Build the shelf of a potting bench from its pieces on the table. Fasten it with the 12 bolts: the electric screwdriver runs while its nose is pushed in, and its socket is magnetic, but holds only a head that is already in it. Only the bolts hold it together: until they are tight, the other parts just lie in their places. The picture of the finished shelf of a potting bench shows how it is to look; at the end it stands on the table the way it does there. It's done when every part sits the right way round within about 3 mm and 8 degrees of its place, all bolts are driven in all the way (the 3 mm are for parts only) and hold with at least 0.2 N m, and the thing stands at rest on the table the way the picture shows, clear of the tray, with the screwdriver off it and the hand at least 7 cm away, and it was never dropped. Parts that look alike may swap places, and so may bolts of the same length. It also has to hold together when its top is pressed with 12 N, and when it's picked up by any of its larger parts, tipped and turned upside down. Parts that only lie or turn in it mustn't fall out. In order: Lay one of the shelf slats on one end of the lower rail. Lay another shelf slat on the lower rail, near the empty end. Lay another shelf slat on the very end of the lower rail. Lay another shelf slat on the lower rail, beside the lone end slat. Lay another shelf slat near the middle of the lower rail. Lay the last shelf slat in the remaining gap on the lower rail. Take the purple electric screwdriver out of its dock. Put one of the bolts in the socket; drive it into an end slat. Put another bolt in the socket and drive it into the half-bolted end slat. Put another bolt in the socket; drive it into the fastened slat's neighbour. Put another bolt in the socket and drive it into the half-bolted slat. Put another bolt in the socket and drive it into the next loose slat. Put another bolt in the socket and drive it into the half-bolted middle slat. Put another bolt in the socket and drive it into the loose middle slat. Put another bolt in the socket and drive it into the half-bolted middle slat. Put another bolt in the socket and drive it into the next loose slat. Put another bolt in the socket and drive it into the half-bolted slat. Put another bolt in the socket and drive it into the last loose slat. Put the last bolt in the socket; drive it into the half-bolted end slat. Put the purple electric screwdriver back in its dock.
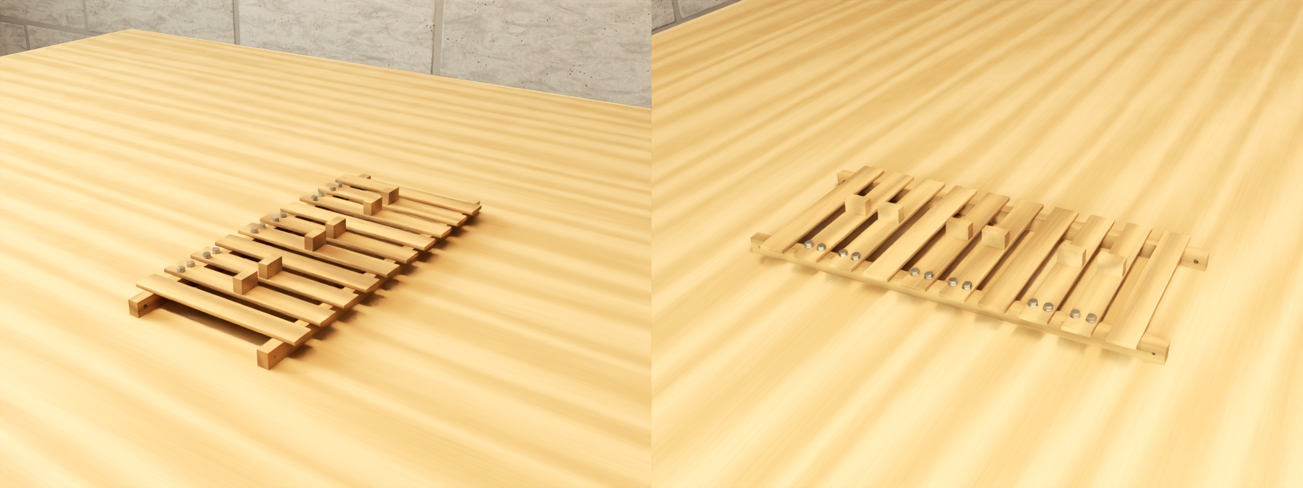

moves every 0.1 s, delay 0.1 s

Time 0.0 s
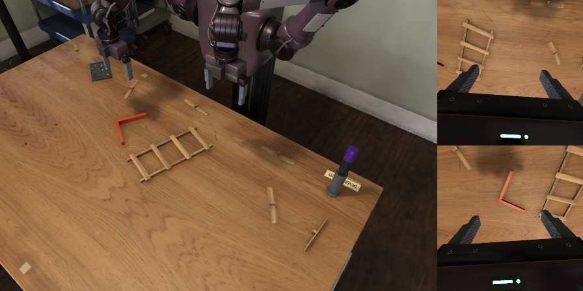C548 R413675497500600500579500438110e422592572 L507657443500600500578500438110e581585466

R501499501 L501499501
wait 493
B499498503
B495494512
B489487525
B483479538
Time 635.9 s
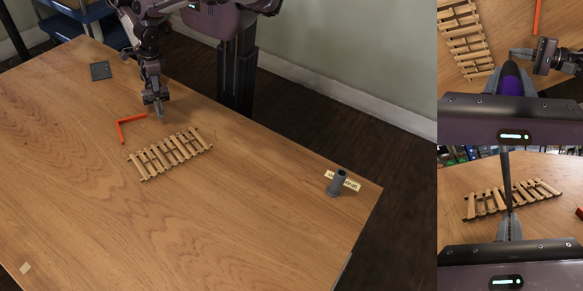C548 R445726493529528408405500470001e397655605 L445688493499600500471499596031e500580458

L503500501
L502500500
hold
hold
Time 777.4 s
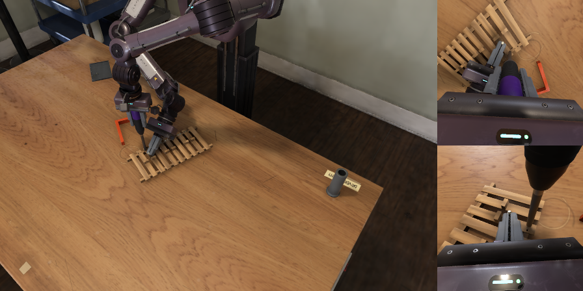C548 R438734450459556428414501550001e409667551 L432701457500600499401500514031e499598452

L501503501
hold
hold
L500503501
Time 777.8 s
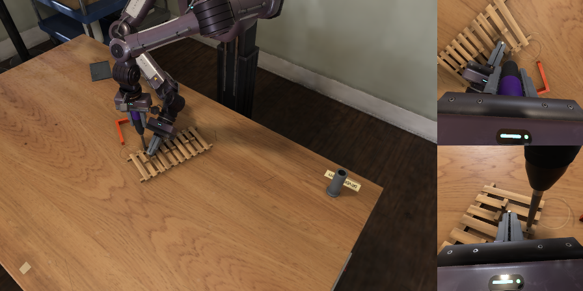C548 R438734450459556428414501550001e409667551 L432702457500600499401500514031e499598452

hold
hold
L501503501
hold
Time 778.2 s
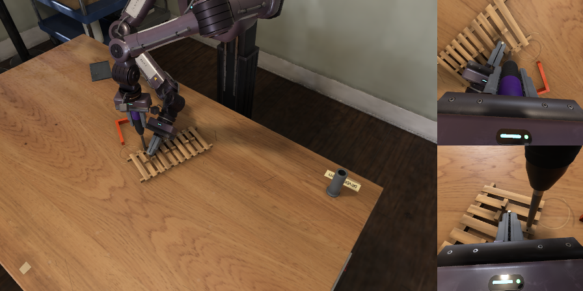C548 R438734450459556428414501550001e409667551 L432702457500600499401500513031e498599452

hold
hold
hold
hold
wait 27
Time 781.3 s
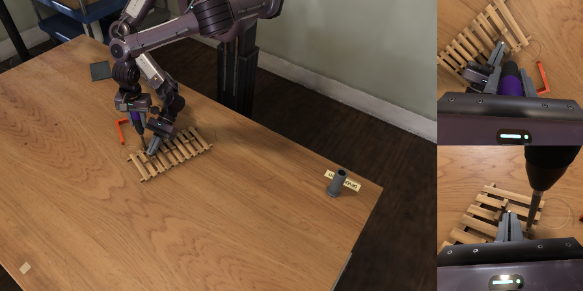C548 R438734450459556428414501550001e409667551 L432702457500600500401500514031e499599452

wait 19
L501502501
L501501501
L501499501
L501498501
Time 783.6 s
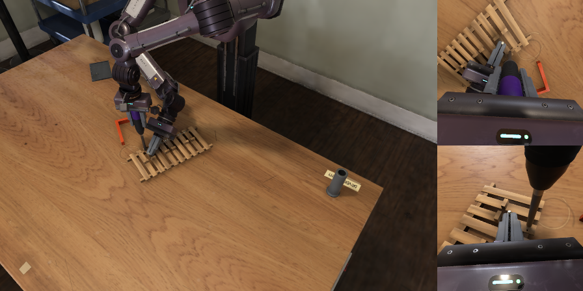C548 R438734450459556428414501550001e409667551 L432701457500600500401500514031e499598452

L501496501
L501494501
R500503502 L500488501
R500501501 L500483502
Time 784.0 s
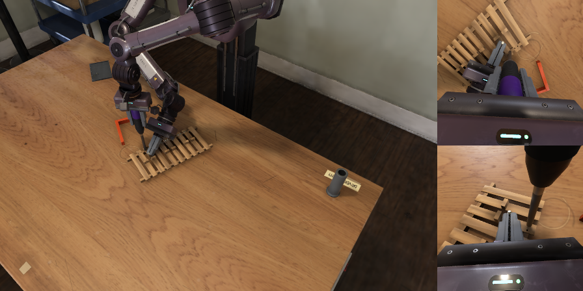C548 R438734450459557429414501550001e409667551 L432700457500600500401500514031e499598452

R500499501 L501489501
R500497501 L501495500
R500493501e501500503
R500490501
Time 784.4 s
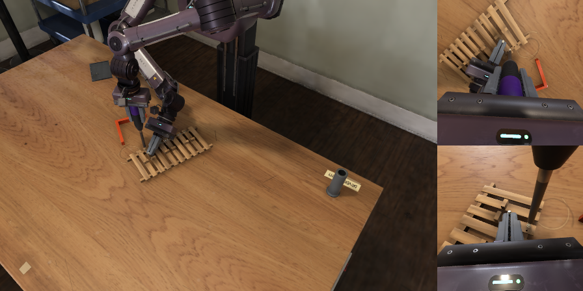C548 R437733450459557429414500550001e409667551 L432696457500600500401500514031e500595452

R502489507500497500500
R502487513500493500500
R503489522499487499500
R504493531498483498500
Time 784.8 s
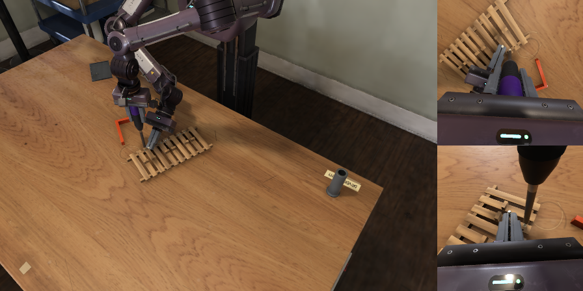C548 R438728454465558426410500544001e405664555 L432696457500600500401500514031e500595452

R505496535496481498500
R506498536495480498500
R506499536493480499500 L501495501
R506499536492481500500 L502491501500501500500
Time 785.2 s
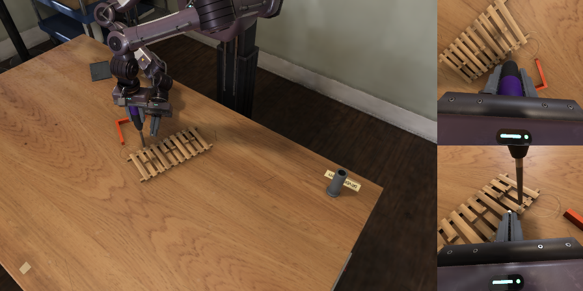C548 R440727469489553416401505516001e394657569 L432696457500600500401500514031e500595452

R507499536491482500500 L504487506500506500500
R507499536489482500500 L507484514500512500500
R506499533489484501500 L510483523500519501500
R505499528490486501500 L512484530500526500500
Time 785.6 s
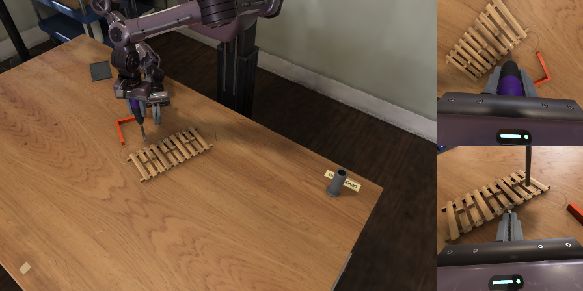C548 R442726485513541410401504487001e389651582 L433690461500600500404500527031e501592452

R505498522491489501500e501499518 L513486534500531500500e501482507
R505498517492492500500 L513488535500532500500
R504499509494494500500 L514489535500531500500
R504499500 L514489535501531500500
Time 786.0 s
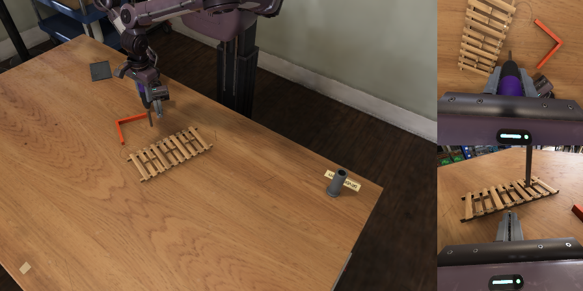C548 R444726494527529408404501472001e389649590 L439685476500600499426500567031e503584454

R503500497499499500500 L514491532501529500500
L512494528500525500500
L509497523500520500500e495492509
L507500518500515500500
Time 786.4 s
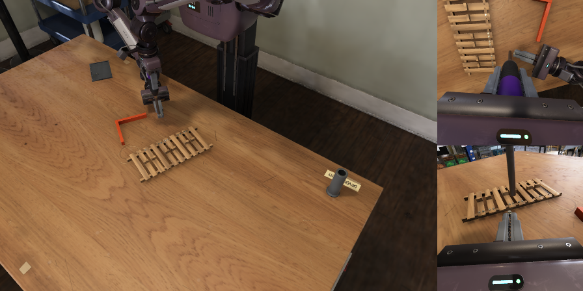C548 R445726493529527408404500470001e389650590 L444682489499600500459500591031e503579457

R501499500 L506503511500509500500
L503505504501504500500
L502504501
L501501500500500500500
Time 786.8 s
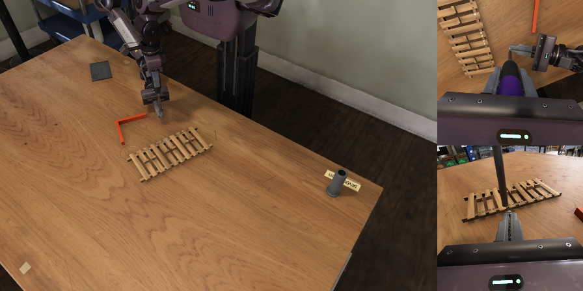C548 R445726493528527408404500470001e389650590 L446684493500600501471499596031e502578459

hold
hold
hold
hold
L502499500
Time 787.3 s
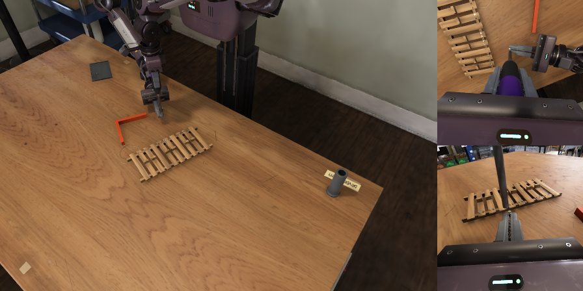C548 R445726493528527408404500470001e389650590 L445684493500600500471500596031e502578459

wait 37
L500500500
L499502499
L499504499
L499504499
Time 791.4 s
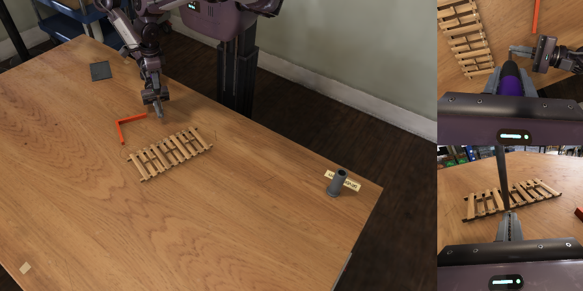C548 R445726493528527408404500470001e389650590 L445686493500600500471500596031e501579459

L500502499
L501501499
hold
L501500501
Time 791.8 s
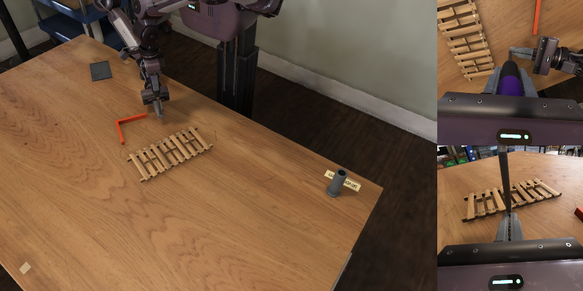C548 R445726493528527408404500470001e389650590 L444687493500600500471500596031e500580459

L501500501
hold
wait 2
L502499500
hold
